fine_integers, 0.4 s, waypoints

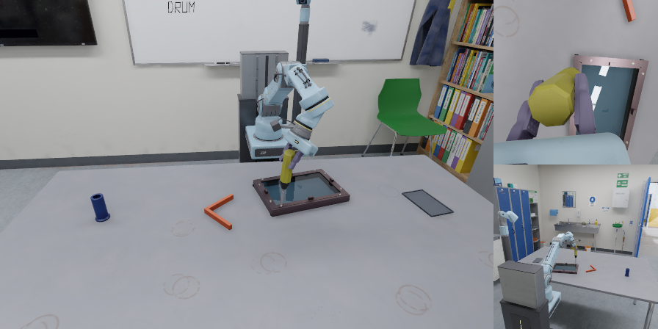R 745 -80 985, 9 -47 -88, -89 -44 14, 34. Base. Camera 1552 -289 1414, -87 10 -48, 11 99 0
74462,-7958,98532,23441,-13967,4704,3415,0,0,0

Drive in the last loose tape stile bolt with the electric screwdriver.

74400,-7803,98293,23445,-13994,4726,2440,1,-3,0
